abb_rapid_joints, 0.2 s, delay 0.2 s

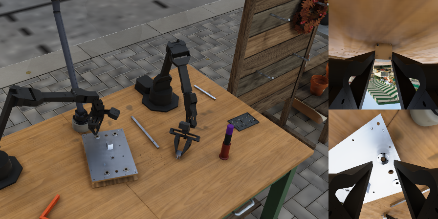R joints 79 25 81 -1 72 36, 156 -5 845, 2 2 -100, -68 73 0, 39. L joints 12 17 127 94 34 -130, 454 269 782, 39 -66 -64, 86 51 0, 26. Camera 1455 -764 2194, -58 52 -63, 63 77 7
T_ROB_R: MoveAbsJ [78.8,25.3,81.2,-1.1,72.1,36.1], vmax, fine, tool0;
T_ROB_R: g_MoveTo 39.1;
T_ROB_L: MoveAbsJ [12.1,17.2,126.9,94.2,34.3,-130.4], vmax, fine, tool0;
T_ROB_L: g_MoveTo 25.8;

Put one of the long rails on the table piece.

T_ROB_R: MoveAbsJ [78.8,25.1,81.1,-1.1,72.1,36.0], vmax, fine, tool0;
T_ROB_R: g_MoveTo 39.3;
T_ROB_L: MoveAbsJ [12.1,17.2,126.8,93.9,34.3,-129.8], vmax, fine, tool0;
T_ROB_L: g_MoveTo 15.8;
